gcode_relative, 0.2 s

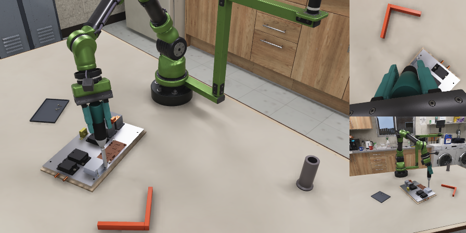R 442 205 188, 11 32 -94, 95 -31 0, 38. Camera 781 890 757, -54 -60 -59, -74 67 0

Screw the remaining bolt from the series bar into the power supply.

G91 G1 X0.0 Y0.4 Z-3.1 A0.0 B0.0 C0.0 S0.0
